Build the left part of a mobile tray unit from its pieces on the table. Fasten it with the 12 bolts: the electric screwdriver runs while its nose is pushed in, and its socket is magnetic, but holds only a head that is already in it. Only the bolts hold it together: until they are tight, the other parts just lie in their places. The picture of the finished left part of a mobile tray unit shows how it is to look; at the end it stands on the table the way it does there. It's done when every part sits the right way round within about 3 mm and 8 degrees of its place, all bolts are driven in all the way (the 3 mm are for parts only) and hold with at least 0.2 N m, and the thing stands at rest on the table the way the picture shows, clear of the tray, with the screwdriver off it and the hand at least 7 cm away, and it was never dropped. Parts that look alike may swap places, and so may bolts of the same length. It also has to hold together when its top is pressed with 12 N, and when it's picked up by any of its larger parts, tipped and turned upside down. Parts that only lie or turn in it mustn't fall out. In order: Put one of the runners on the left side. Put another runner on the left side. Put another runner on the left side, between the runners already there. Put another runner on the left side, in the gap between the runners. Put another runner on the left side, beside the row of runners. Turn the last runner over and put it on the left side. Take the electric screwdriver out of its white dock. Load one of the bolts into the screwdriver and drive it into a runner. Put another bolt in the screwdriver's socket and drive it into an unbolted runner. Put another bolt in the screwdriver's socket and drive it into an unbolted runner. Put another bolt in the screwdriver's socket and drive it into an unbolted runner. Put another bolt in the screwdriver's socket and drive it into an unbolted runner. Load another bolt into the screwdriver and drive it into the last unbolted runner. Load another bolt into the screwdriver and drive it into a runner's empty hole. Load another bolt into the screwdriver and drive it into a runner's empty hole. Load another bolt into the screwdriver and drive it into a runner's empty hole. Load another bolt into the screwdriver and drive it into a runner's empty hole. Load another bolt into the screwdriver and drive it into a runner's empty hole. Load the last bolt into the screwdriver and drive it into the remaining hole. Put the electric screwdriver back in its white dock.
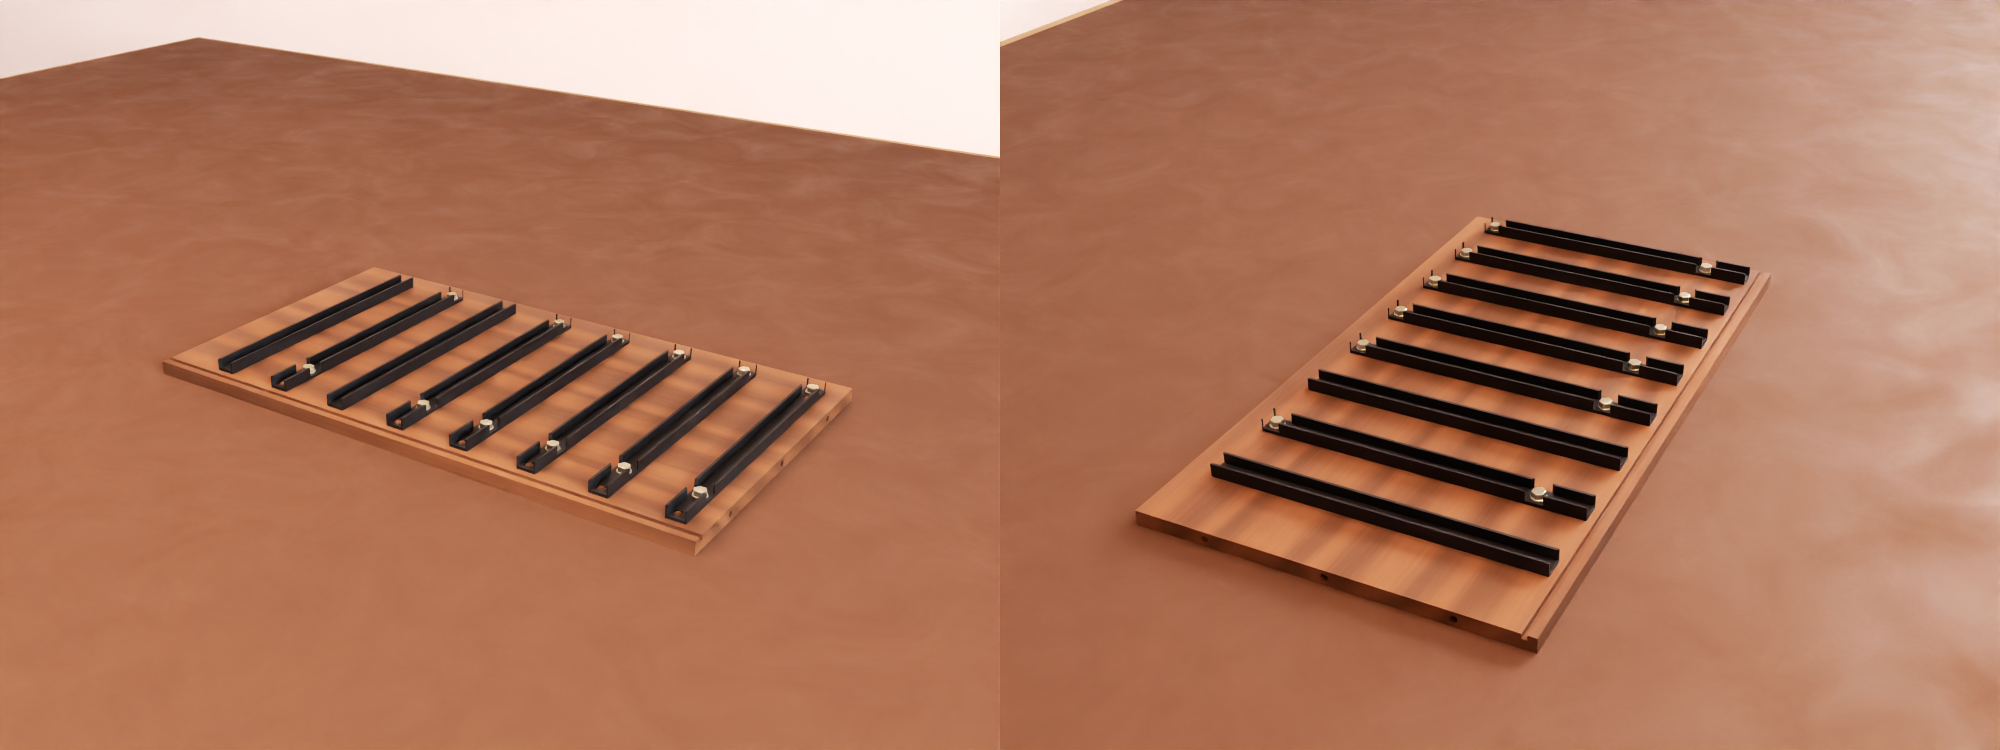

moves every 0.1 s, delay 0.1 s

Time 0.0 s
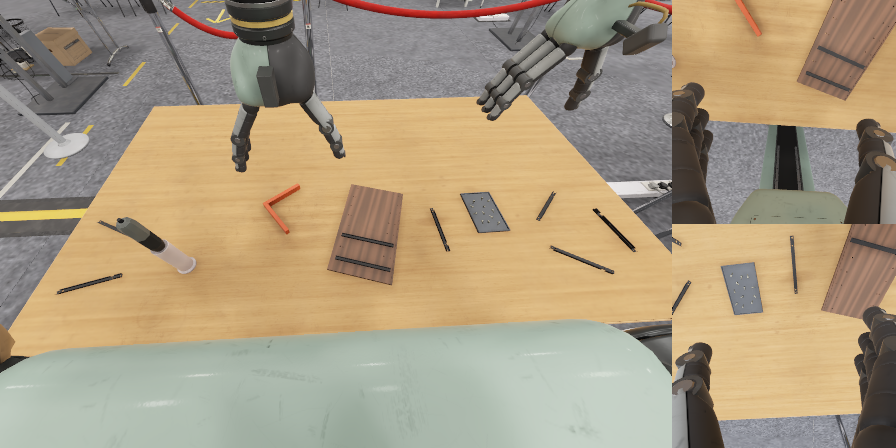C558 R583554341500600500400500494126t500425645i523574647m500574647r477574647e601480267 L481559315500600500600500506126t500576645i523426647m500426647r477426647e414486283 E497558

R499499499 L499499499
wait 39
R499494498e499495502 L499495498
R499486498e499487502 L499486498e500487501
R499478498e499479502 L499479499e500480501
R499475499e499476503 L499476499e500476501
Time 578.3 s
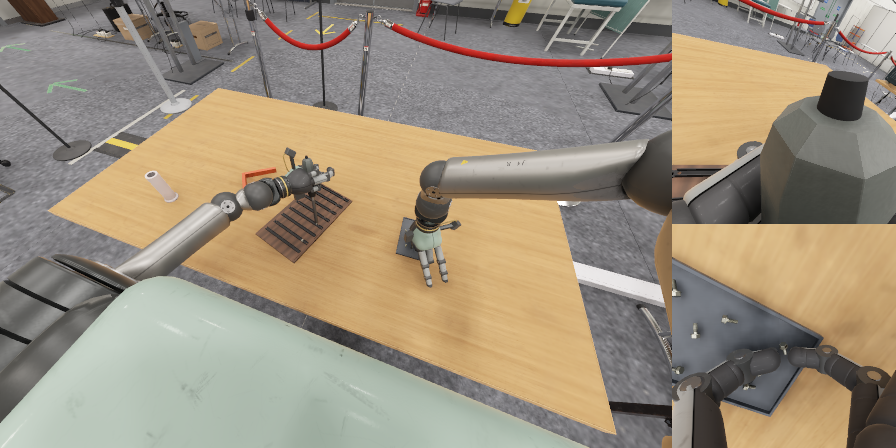C555 R564657327514599494526491404006t500488629i523602629m500511630r477603629e593539288 L494619378579514559560470426000t500499638i523533550m500517577r477533550e389610276 E520555

Li499455470m501474442r501453470
Li499455470m501472444r501453470
Li499455470m501473443r501453470
Li499455470m501474442r501453470
Li499455470m501472444r501453470
Li499455470m501473443r501453470
Li499455470m501474442r501453470
Li499455470m501472444r501453470
Li499455470m501473443r501453470
Li499455470m501474442r501453470
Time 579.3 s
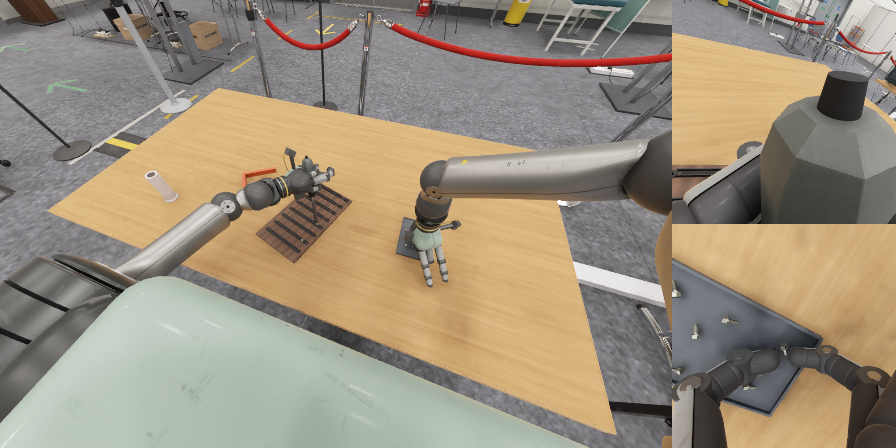C555 R564657327514599494526491404006t500488629i523602629m500511630r477603629e593539288 L494619378579514559560470426000t500499638i523533550m500517577r477533550e389610276 E520555

Li499455470m501472444r501453470
Li499455470m501473443r501453470
Li499455470m501474442r501453470
Li499455470m501472444r501453470
Li499455470m501473443r501453470
Li499455470m501474442r501453470
Li499455470m501472444r501453470
Li499455470m501473443r501453470
Li499455470m501474442r501453470
Li499455470m501472444r501453470
Li499455470m501473443r501453470
Li499455470m501474442r501453470
Li499455470m501472444r501453470
Li499455470m501473443r501453470
Li499455470m501474442r501453470
Li499455470m501472444r501453470
Li499455470m501473443r501453470
Li499455470m501474442r501453470
Li499455470m501472444r501453470
Li499455470m501473443r501453470
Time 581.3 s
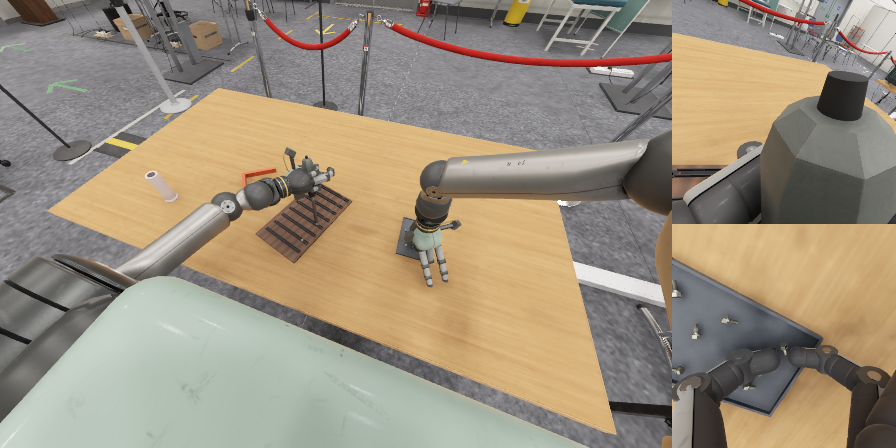C555 R564657327514599494526491404006t500488629i523602629m500511630r477603629e593539288 L494619378579514559560470426000t500499638i523533550m500517577r477533550e389610276 E520555

Li499455470m501474442r501453470
Li499455470m501472444r501453470
Li499455470m501473443r501453470
Li499455470m501474442r501453470
Li499455470m501472444r501453470
Li499455470m501473443r501453470
Li499455470m501474442r501453470
Li499455470m501472444r501453470
Li499455470m501473443r501453470
Li499455470m501474442r501453470
Li499455470m501472444r501453470
Li499455470m501473443r501453470
Li499455470m501474442r501453470
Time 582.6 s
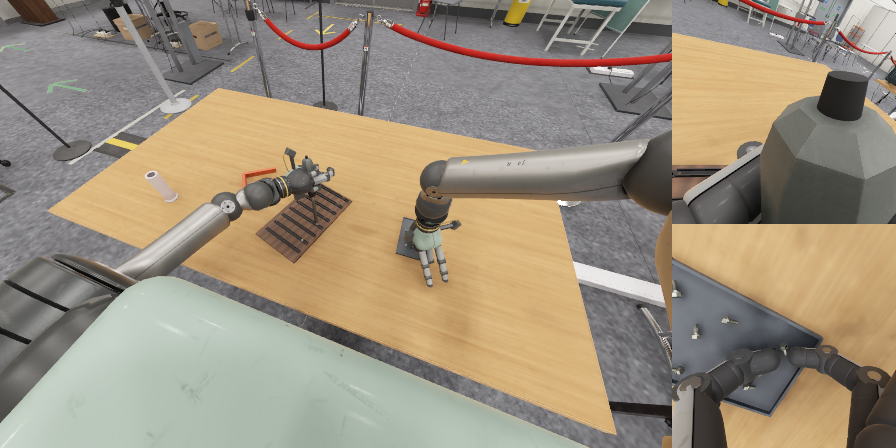C555 R564657327514599494526491404006t500488629i523602629m500511630r477603629e593539288 L494619378579514559560470426000t500499638i523533550m500517577r477533550e389610276 E520555

Li499455470m501472444r501453470
Li499455470m501473443r501453470
Li499455470m501474442r501453470
Li499455470m501472444r501453470
Li499455470m501473443r501453470
Li499455470m501474442r501453470
Li499455470m501472444r501453470
Li499455470m501473443r501453470
Li499455470m501474442r501453470
Li499455470m501472444r501453470
Li499455470m501473443r501453470
Li499455470m501474442r501453470
Li499455470m501472444r501453470
Li499455470m501473443r501453470
Li499455470m501474442r501453470
Li499455470m501472444r501453470
Li499455470m501473443r501453470
Li499455470m501474442r501453470
Li499455470m501472444r501453470
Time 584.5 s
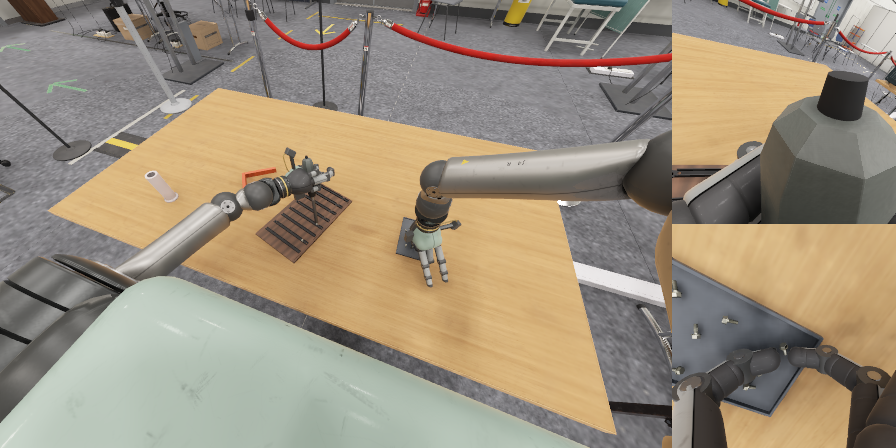C555 R564657327514599494526491404006t500488629i523602629m500511630r477603629e593539288 L494619378579514559560470426000t500499638i523533550m500517577r477533550e389610276 E520555

Li499455470m501473443r501453470
Li499455470m501474442r501453470
Li499455470m501472444r501453470
Li499455470m501473443r501453470
Li499455470m501474442r501453470
Li499455470m501472444r501453470
Li499455470m501473443r501453470
Li499455470m501474442r501453470
Li499455470m501472444r501453470
Li499455470m501473443r501453470
Li499455470m501474442r501453470
Li499455470m501472444r501453470
Li499455470m501473443r501453470
Li499455470m501474442r501453470
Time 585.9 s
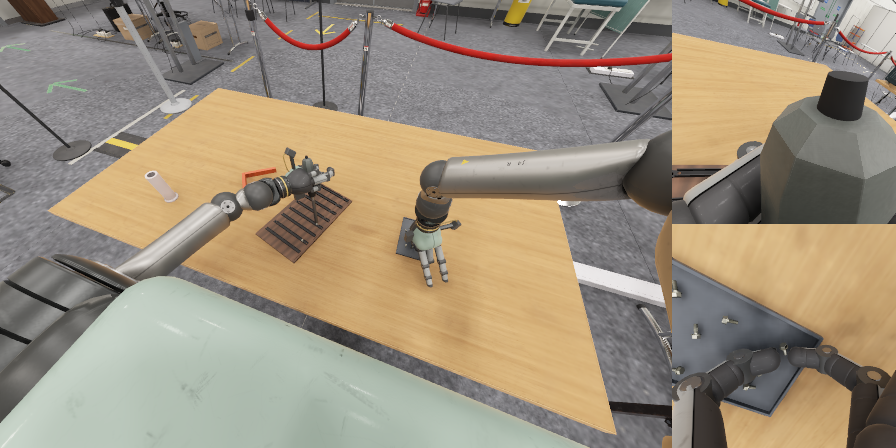C555 R564657327514599494526491404006t500488629i523602629m500511630r477603629e593539288 L494619378579514559560470426000t500499638i523533550m500517577r477533550e389610276 E520555

Li499455470m501472444r501453470
Li499455470m501473443r501453470
Li499455470m501474442r501453470
Li499455470m501472444r501453470
Li499455470m501473443r501453470
Li499455470m501474442r501453470
Li499455470m501472444r501453470
Li499455470m501473443r501453470
Li499455470m501474442r501453470
Li499455470m501472444r501453470
Li499455470m501473443r501453470
Li499455470m501474442r501453470
Li499455470m501472444r501453470
Li499455470m501473443r501453470
Li499455470m501474442r501453470
Li499455470m501472444r501453470
Li499455470m501473443r501453470
Li499455470m501474442r501453470
Li499455470m501472444r501453470
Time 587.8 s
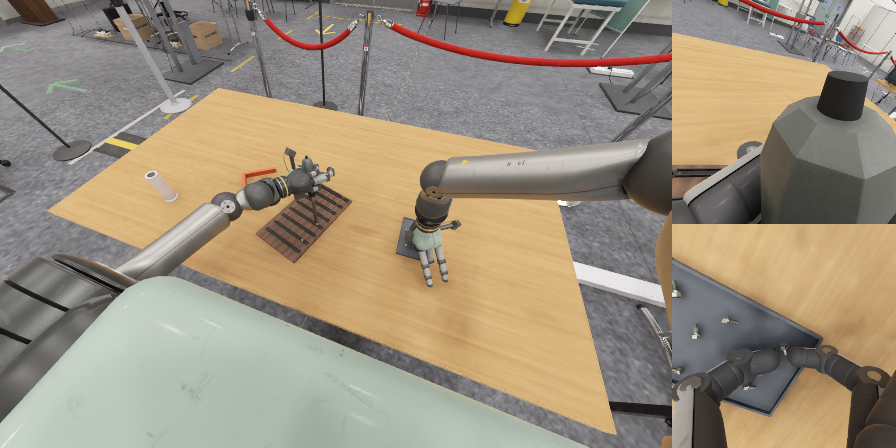C555 R564657327514599494526491404006t500488629i523602629m500511630r477603629e593539288 L494619378579514559560470426000t500499638i523533550m500517577r477533550e389610276 E520555

Li499455470m501473443r501453470
Li499455470m501474442r501453470
Li499455470m501472444r501453470
Li499455470m501473443r501453470
Li499455470m501474442r501453470
Li499455470m501472444r501453470
L501499498i499455470m501473443r501453470
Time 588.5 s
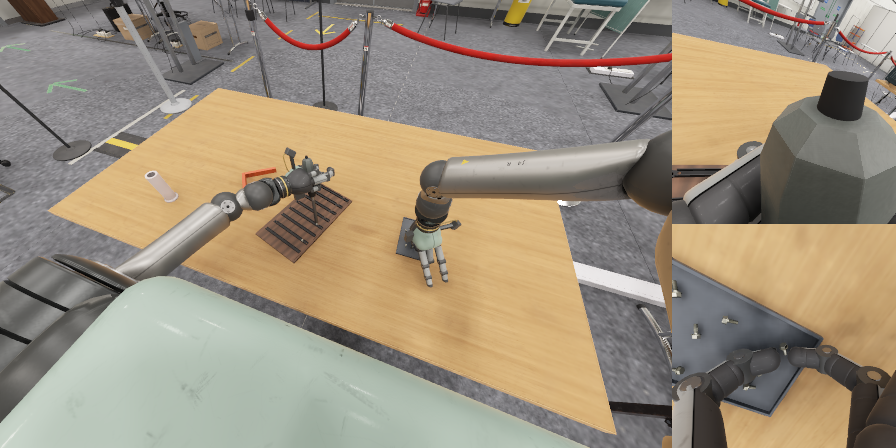C555 R564657327514599494526491404006t500488629i523602629m500511630r477603629e593539288 L494619378579514559560470426000t500499638i523533550m500517577r477533550e389610276 E520555

L501500498i499455470m501474442r501453470
L501502498i499455470m501472444r501453470
L501503498i499455470m501473443r501453470
L501503498i499455470m501474442r501453470
L500503499i499455470m501472444r501453470
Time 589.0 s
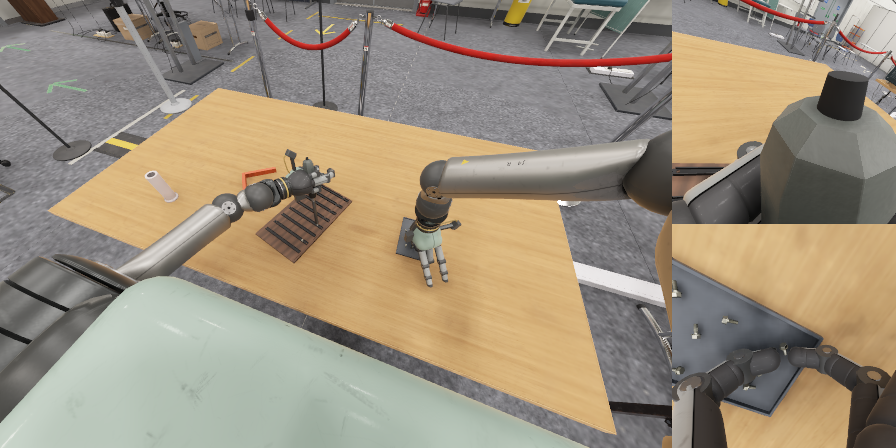C555 R564657327514599494526491404006t500488629i523602629m500511630r477603629e593539288 L494620378580514559560470426000t500499638i523533550m500517577r477533550e389611276 E520555

L500498499i499455470m501473443r501453470
Li499455470m501474442r501453470
Li499455470m501472444r501453470
Li499455470m501473443r501453470
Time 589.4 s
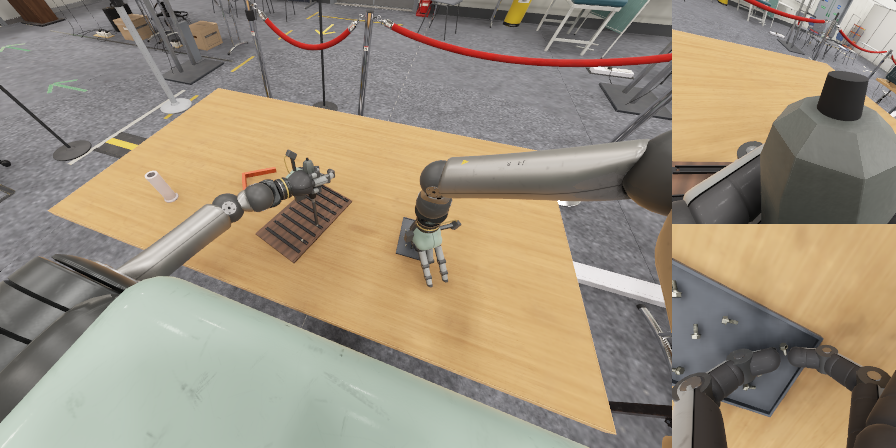C555 R564657327514599494526491404006t500488629i523602629m500511630r477603629e593539288 L494621378579515559560469426000t500499638i523533550m500517577r477533550e389611276 E520555

Li499455470m501474442r501453470
Li499455470m501472444r501453470
Li499455470m501473443r501453470
Li499455470m501474442r501453470
Li499455470m501472444r501453470
Li499455470m501473443r501453470
Li499455470m501474442r501453470
Li499455470m501472444r501453470
Li499455470m501473443r501453470
Li499455470m501474442r501453470
Li499455470m501472444r501453470
Li499455470m501473443r501453470
Li499455470m501474442r501453470
Li499455470m501472444r501453470
Li499455470m501473443r501453470
Li499455470m501474442r501453470
Li499455470m501472444r501453470
Li499455470m501473443r501453470
Li499455470m501474442r501453470
Li499455470m501472444r501453470
Li499455470m501473443r501453470
Li499455470m501474442r501453470
Li499455470m501472444r501453470
Li499455470m501473443r501453470
Li499455470m501474442r501453470
Li499455470m501472444r501453470
Li499455470m501473443r501453470
Li499455470m501474442r501453470
Li499455470m501472444r501453470
Li499455470m501473443r501453470
Li499455470m501474442r501453470
Li499455470m501472444r501453470
Li499455470m501473443r501453470
Li499455470m501474442r501453470
Li499455470m501472444r501453470
Li499455470m501473443r501453470
Li499455470m501474442r501453470
Li499455470m501472444r501453470
Li499455470m501473443r501453470
Li499455470m501474442r501453470
Li499455470m501472444r501453470
Li499455470m501473443r501453470
Li499455470m501474442r501453470
Li499455470m501472444r501453470
Li499455470m501473443r501453470
Li499455470m501474442r501453470
Li499455470m501472444r501453470
Li499455470m501473443r501453470
Li499455470m501474442r501453470
Li499455470m501472444r501453470
Li499455470m501473443r501453470
Li499455470m501474442r501453470
Li499455470m501472444r501453470
Li499455470m501473443r501453470
Li499455470m501474442r501453470
Li499455470m501472444r501453470
Li499455470m501473443r501453470
Li499455470m501474442r501453470
Li499455470m501472444r501453470
Li499455470m501473443r501453470
Li499455470m501474442r501453470
Li499455470m501472444r501453470
Li499455470m501473443r501453470
Li499455470m501474442r501453470
Li499455470m501472444r501453470
Li499455470m501473443r501453470
Li499455470m501474442r501453470
L501499499i499455470m501472444r501453470
L501500500499501500500i499455470m501473443r501453470
L500499501i499455470m501474442r501453470
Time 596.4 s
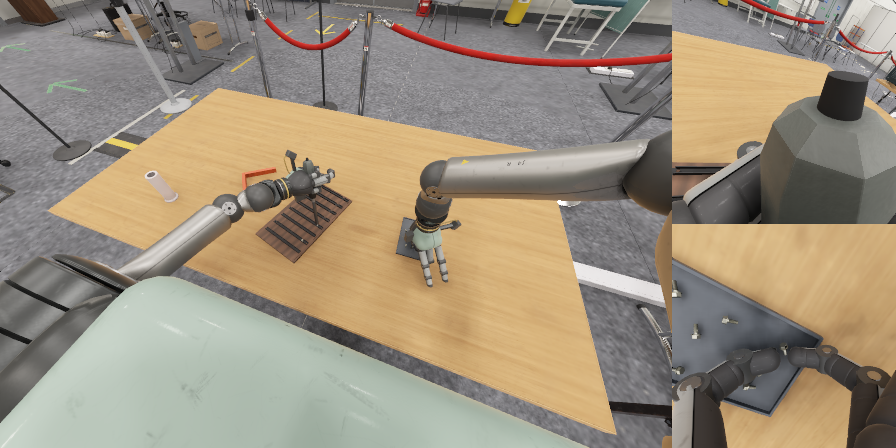C555 R564657327514599494526491404006t500488629i523602629m500511630r477603629e593539288 L494621378579514559560470426000t500499638i523533550m500517577r477533550e389611276 E520555

L499499501i499455470m501472444r501453470
Li499455470m501473443r501453470
L500498500i499455470m501474442r501453470
L500498500i499455470m501472444r501453470
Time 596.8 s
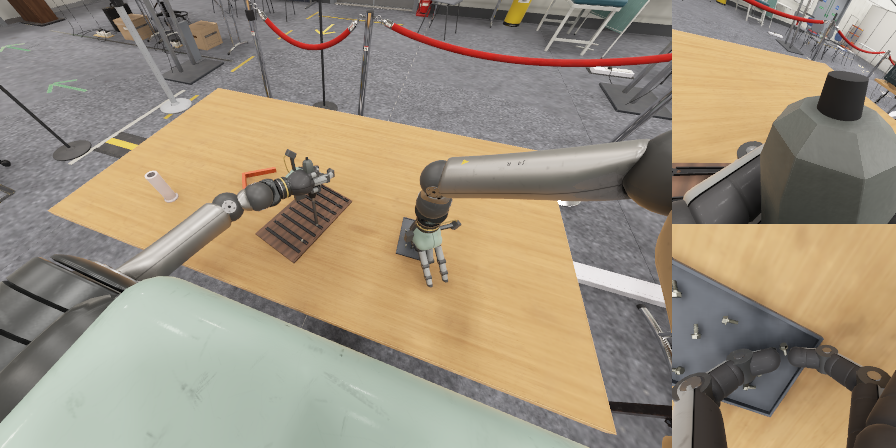C555 R564657327514599494526491404006t500488629i523602629m500511630r477603629e593539288 L494621379580514558559469426000t500499638i523533550m500517577r477533550e389611276 E520555

L500498499501500501500i499455470m501473443r501453470
L502495492507500502500i499455470m501474442r501453470
L504491483513500504500i499455470m501472444r501453470
L505490478516500504500i499455470m501473443r501453470
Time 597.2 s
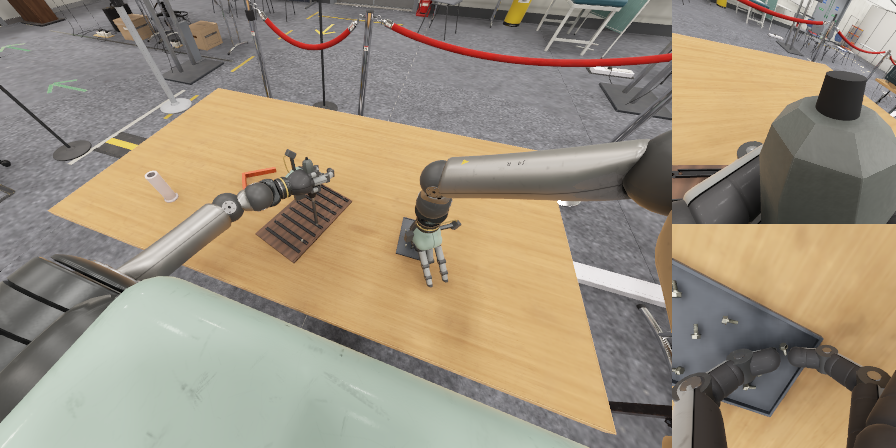C555 R564657327514599494526491404006t500488629i523602629m500511630r477603629e593539288 L493621379580513559560470425000t500499638i523533550m500517577r477533550e389611275 E520555

L506490477516500504500i499455470m501474442r501453470
L506492477516500504500i499455470m501472444r501453470
L507493478516500504500i499455470m501473443r501453470
L505495484510501502500i499455470m501474442r501453470
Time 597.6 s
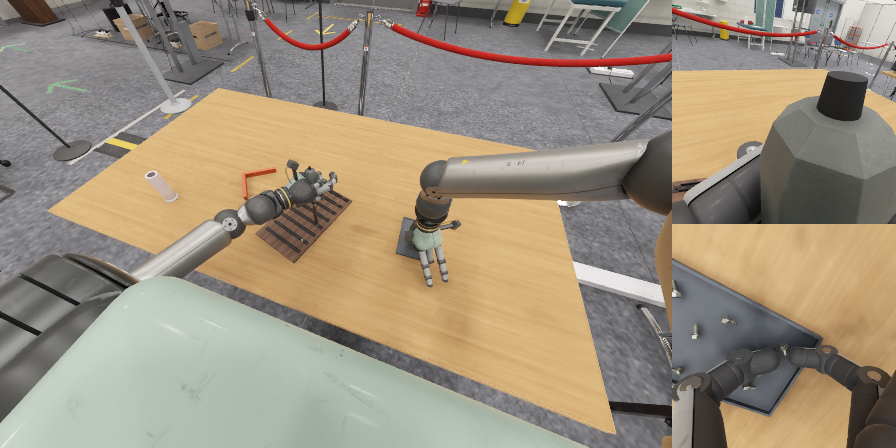C555 R564657327514599494526491404006t500488629i523602629m500511630r477603629e593539288 L496617370579505561561491421000t500499638i523533550m500517577r477533550e388612268 E520555

L502497493i499455470m501472444r501453470
Li499455470m501473443r501453470
Li499455470m501474442r501453470
Li499455470m501472444r501453470
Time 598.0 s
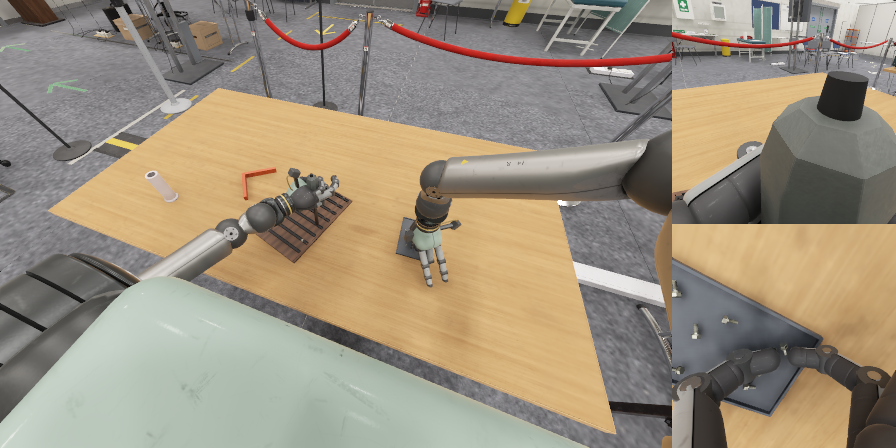C555 R564657327514599494526491404006t500488629i523602629m500511630r477603629e593539288 L497616365580499561561502421000t500499638i523533550m500517577r477533550e388613265 E520555

Li499455470m501473443r501453470
Li499455470m501474442r501453470
Li499455470m501472444r501453470
Li499455470m501473443r501453470
L501500499i499455470m501474442r501453470
L500502499i499455470m501472444r501453470
L500504498i499455470m501473443r501453470
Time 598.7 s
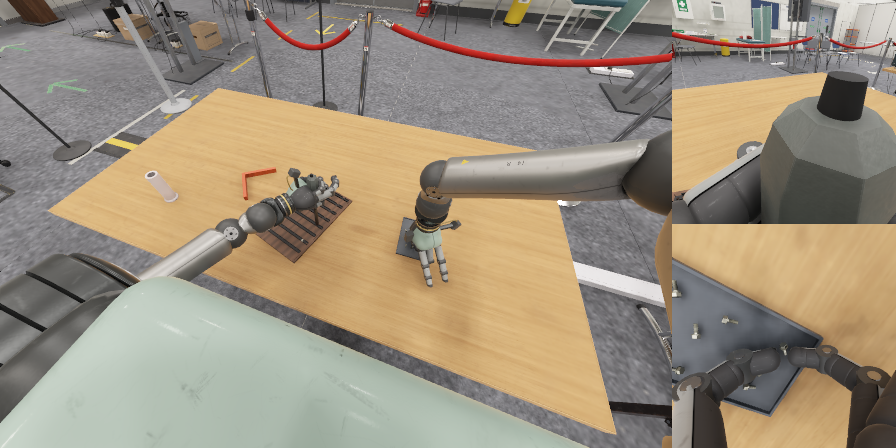C555 R564657327514599494526491404006t500488629i523602629m500511630r477603629e593539288 L497616365580499560560502420000t500499638i523533550m500517577r477533550e388613265 E520555

L500507499i499455470m501474442r501453470
L500509499i499455470m501472444r501453470
L501510499i499455470m501473443r501453470
L501511498i499455470m501474442r501453470
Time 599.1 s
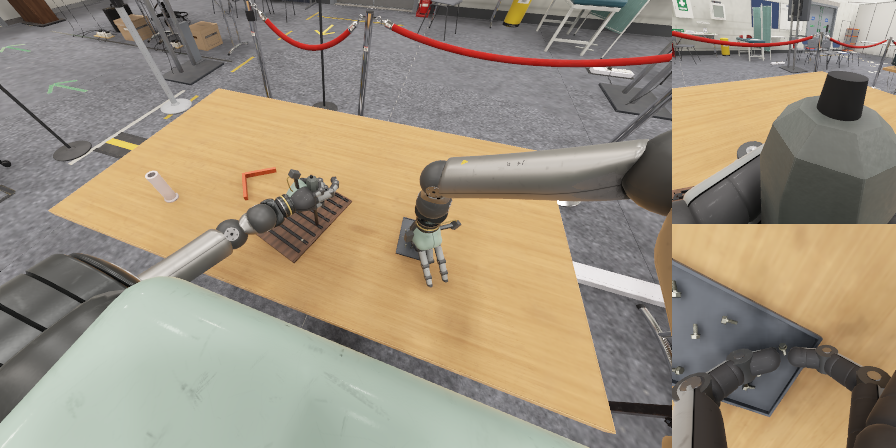C555 R564657327514599494526491404006t500488629i523602629m500511630r477603629e593539289 L497617366580500561561502420000t500499638i523533550m500517577r477533550e388613266 E520555

L500512498501500500500i499455470m501472444r501453470
Li499455470m501473443r501453470
L499512498i499455470m501474442r501453470
Li499455470m501472444r501453470
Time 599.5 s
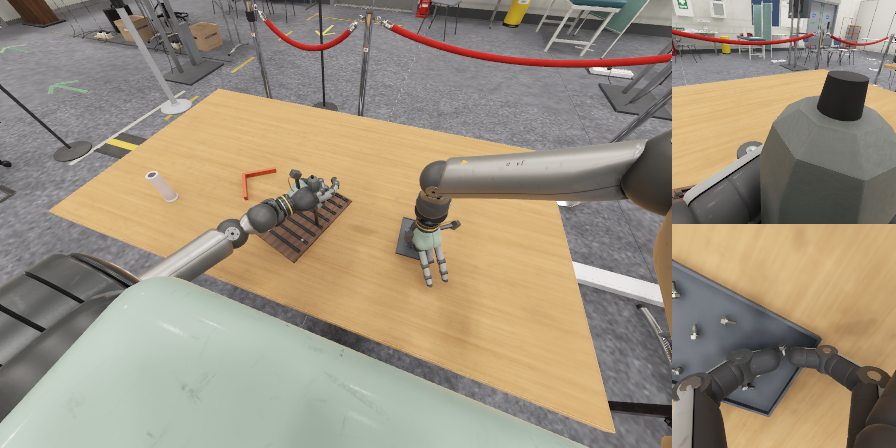C555 R564658327514599494526491404006t500488629i523602629m500511630r477603629e592540289 L497618366579501561561502421000t500499638i523533550m500517577r477533550e388613266 E520555

L499511498501500498500i499455470m501473443r501453470
Li499455470m501474442r501453470
Li499455470m501472444r501453470
Li499455470m501473443r501453470
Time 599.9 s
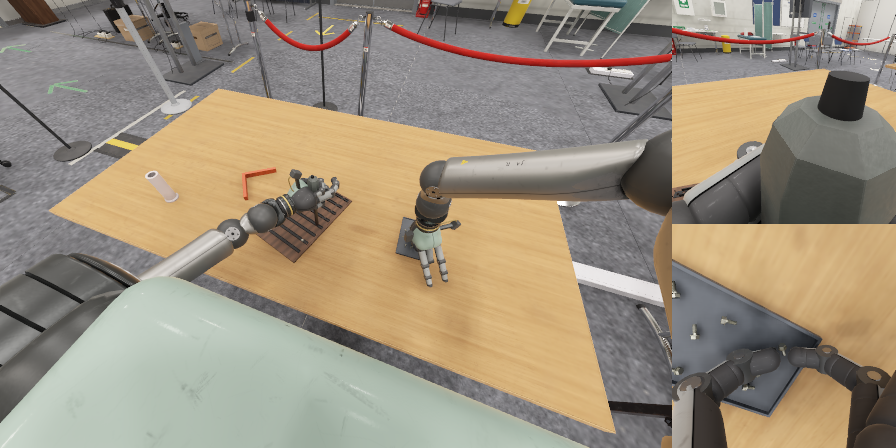C555 R564657327514599494526491404006t500488629i523602629m500511630r477603629e592540289 L497618366579501561561502421000t500499638i523533550m500517577r477533550e388613266 E520555

Li499455470m501474442r501453470
Li499455470m501472444r501453470
Li499455470m501473443r501453470
Li499455470m501474442r501453470
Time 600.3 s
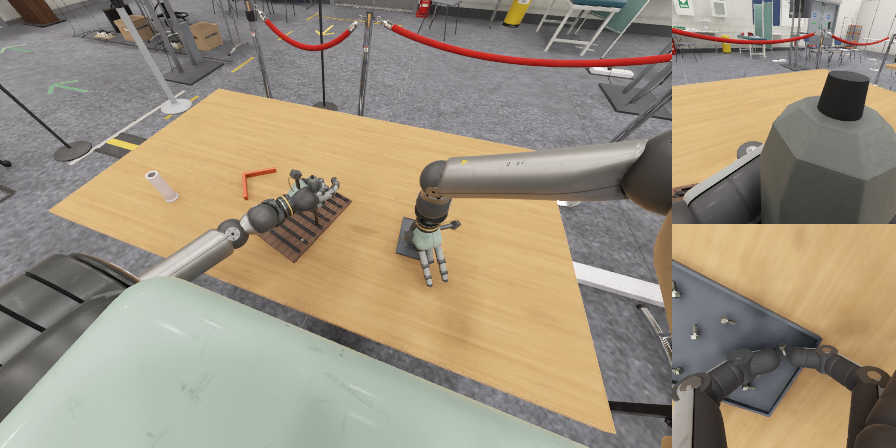C555 R564657327514599494526491404006t500488629i523602629m500511630r477603629e592540289 L497618366579501561561502421000t500499638i523533550m500517577r477533550e388613266 E520555

Li499455470m501472444r501453470
Li499455470m501473443r501453470
Li499455470m501474442r501453470
Li499455470m501472444r501453470
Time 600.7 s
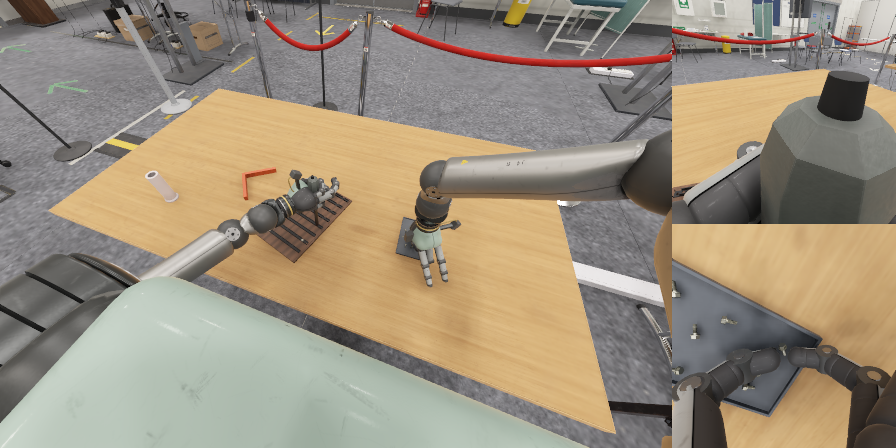C555 R564657327514599494526491404006t500488629i523602629m500511630r477603629e592540289 L497618366579501561561502421000t500499638i523533550m500517577r477533550e388613266 E520555

Li499455470m501473443r501453470
Li499455470m501474442r501453470
Li499455470m501472444r501453470
Li499455470m501473443r501453470
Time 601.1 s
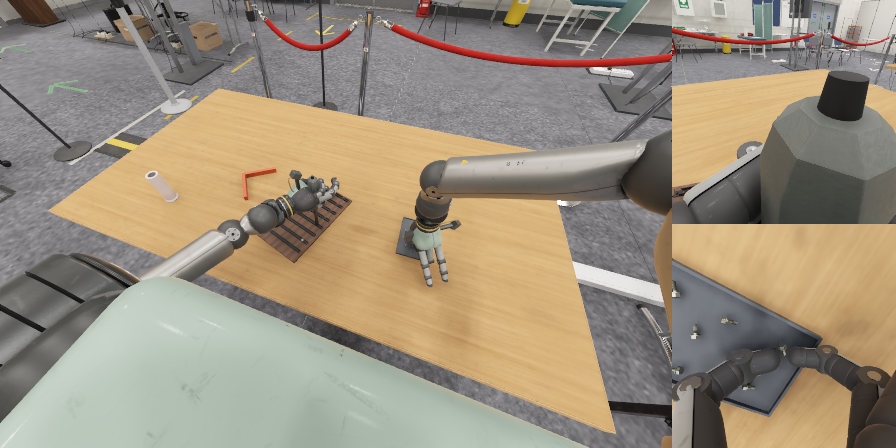C555 R564657327514599494526491404006t500488629i523602629m500511630r477603629e593540289 L497618366579501561561502421000t500499638i523533550m500517577r477533550e388613266 E520555

Li499455470m501474442r501453470
Li499455470m501472444r501453470
Li499455470m501473443r501453470
Li499455470m501474442r501453470
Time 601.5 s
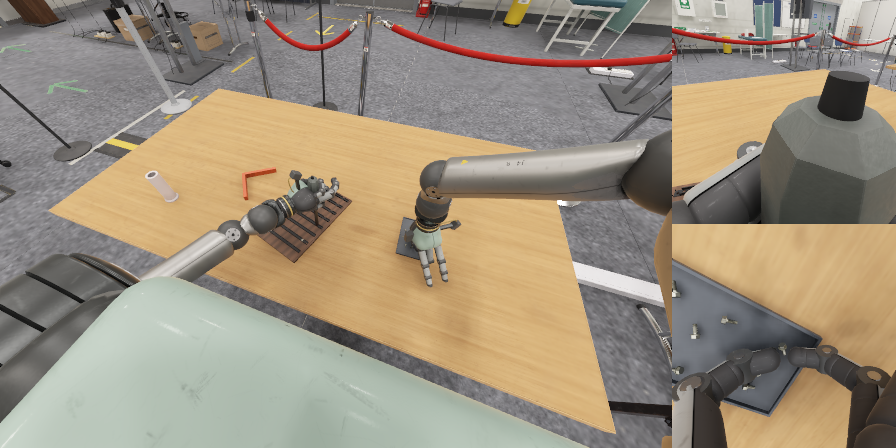C555 R564657327514599494526491404006t500488629i523602629m500511630r477603629e593540289 L497618366579501561561502421000t500499638i523533550m500517577r477533550e388614266 E520555

Li499455470m501472444r501453470
Li499455470m501473443r501453470
Li499455470m501474442r501453470
Li499455470m501472444r501453470
Li499455470m501473443r501453470
Li499455470m501474442r501453470
Li499455470m501472444r501453470
Li499455470m501473443r501453470
Li499455470m501474442r501453470
Li499455470m501472444r501453470
Li499455470m501473443r501453470
Li499455470m501474442r501453470
Li499455470m501472444r501453470
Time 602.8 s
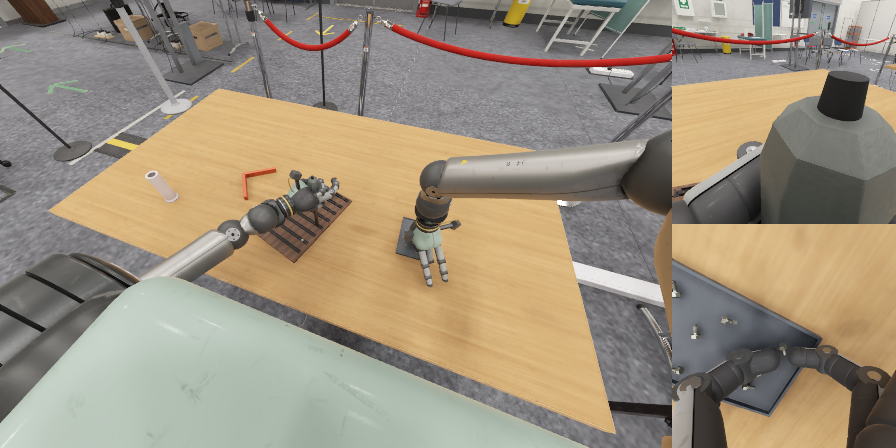C555 R564657327514599494526491404006t500488629i523602629m500511630r477603629e593540289 L497618366579501561561502421000t500499638i523533550m500517577r477533550e388613266 E520555

Li499455470m501473443r501453470
Li499455470m501474442r501453470
Li499455470m501472444r501453470
Li499455470m501473443r501453470
Li499455470m501474442r501453470
Rt500502500m500498500 L499508498i499455470m501472444r501453470
R500501500t500505500m500495500 L498503498500500498500i499455470m501473443r501453470
L496498500499500496500i499455470m501474442r501453470
R500501499t500504500m500495500 L492498504496500493500i499455470m501472444r501453470
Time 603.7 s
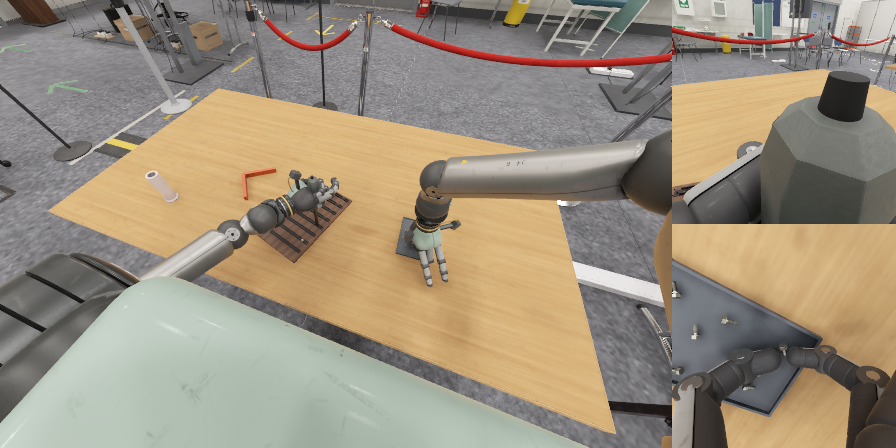C555 R564658327514599494526491404002t500489629i523602629m500509631r477603629e592540289 L497618366579501561561501421000t500499638i523533550m500517577r477533550e388613266 E520555

Rt500499501m500499500 L488501509493500490500i499455470m501473443r501453470
Rt500501499i500498502m500496497r500499501 L485503512490500488500i499455470m501474442r501453470
Rt500502498i500494505m500494496r500495504 L482504514488500486500i499455470m501472444r501453470e502501501
Ri500494505m500494497r500493506 L481506515488500485500i499455470m501473443r501453470
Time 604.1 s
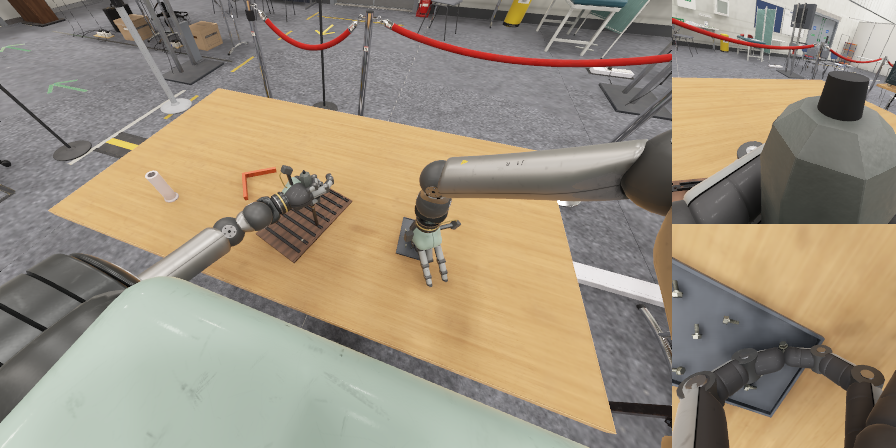C555 R564658327514599494526491404000t500491628i523602629m500507631r477602629e593540289 L492617370579497561560486422000t500499638i523533550m500517577r477533550e388614265 E520555

R501499498i500494505r500494505 L482507514488500486500i499455470m501474442r501453470
R500493498t500502499i500494505r500494505 L484509513488500487500i499455470m501472444r501453470
R500487499i500493505r500495504 L486509512489500488500i499455470m501473443r501453470
R500484499i500493505 L489507509491500490500i499455470m501474442r501453470
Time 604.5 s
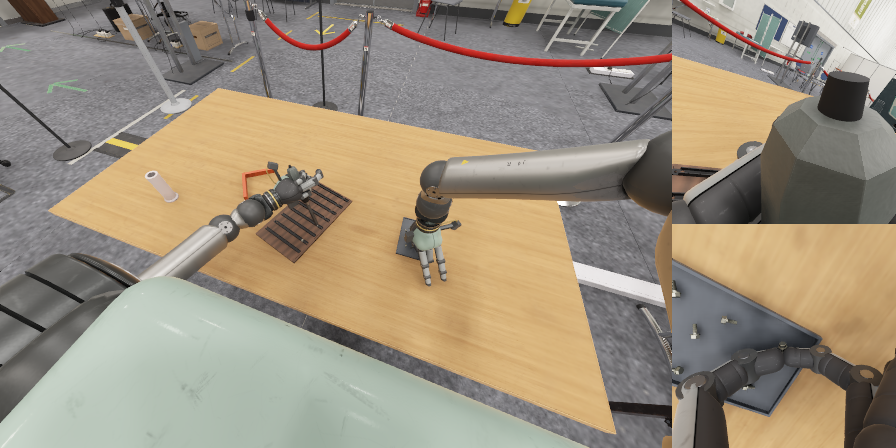C555 R564657327514599494526491404000t500491628i523595635m500506631r477595636e593539288 L484620376578492562555460427000t500499638i523533550m500517577r477533550e390615265 E520555

R500485499 L492506506493500492500i499455470m501472444r501453470
R501490499i500496502 L495502504495500494500i499455470m501473443r501453470
Ri500498501 L497498502497500496500i499455470m501474442r501453470
Ri500498501 L499495501i499455470m501472444r501453470
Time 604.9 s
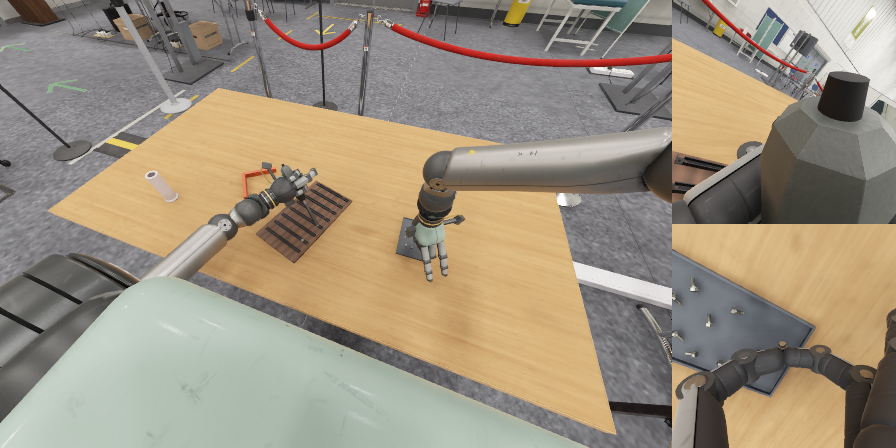C555 R563651327514599494526491404000t500491628i523589640m500506631r477592638e594535287 L481622380577489563549447431000t500499638i523533550m500517577r477533550e392617265 E520555

Ri500497502r500499500 L500494500499499499500i499455470m501473443r501453470
L500496499i499455470m501474442r501453470
Ri500498501 Li499455470m501472444r501453470
Rr500496503 Li499455470m501473443r501453470
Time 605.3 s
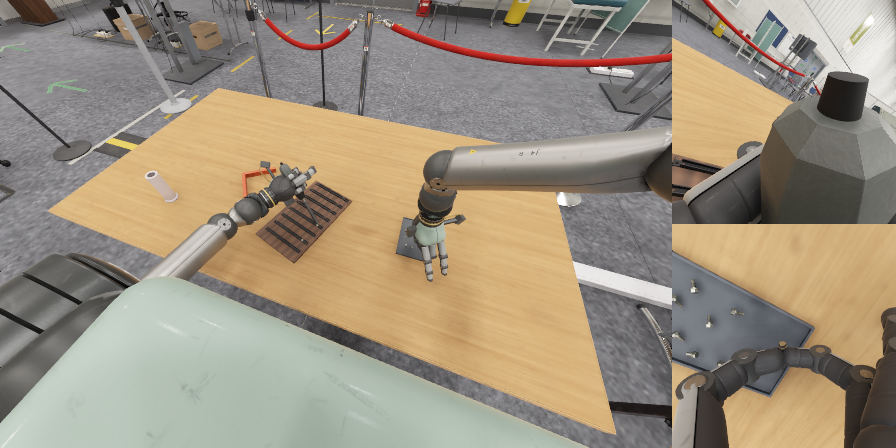C555 R564651327514599494526491404000t500491628i523585642m500506631r477590639e594535287 L480620381576488564548444432000t500499638i523533550m500517577r477533550e392617265 E520555

Rr500494504 Li499455470m501474442r501453470
Ri500499500r500495503 Li499455470m501472444r501453470
Rr500500499 Li499455470m501473443r501453470
Ri500498501r500500499 Li499455470m501474442r501453470
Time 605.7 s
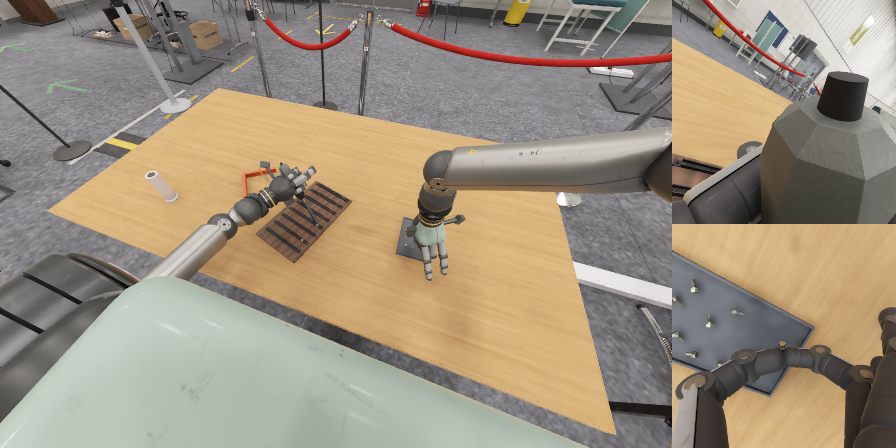C555 R564651327514599494526491404000t500491628i523584643m500506631r477586642e594535287 L480620381576488564548444432000t500499638i523533550m500517577r477533550e392617265 E520555

Rr500498501 Li499455470m501472444r501453470
Rr500496502 Li499455470m501473443r501453470
Li499455470m501474442r501453470
L501498499499500501500i499455470m501472444r501453470
Li499455470m501473443r501453470
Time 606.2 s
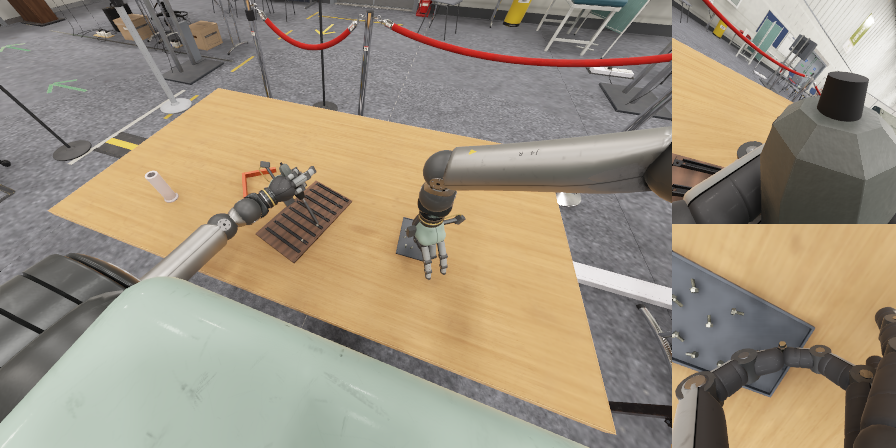C555 R564651327514599494526491404000t500491628i523582643m500506631r477582643e594535287 L480620381576488564548444432000t500499638i523533550m500517577r477533550e392617265 E520555

Li499455470m501474442r501453470
Li499455470m501472444r501453470
Li499455470m501473443r501453470
Rm500494496 Li499455470m501474442r501453470
Li499455470m501472444r501453470
Li499455470m501473443r501453470
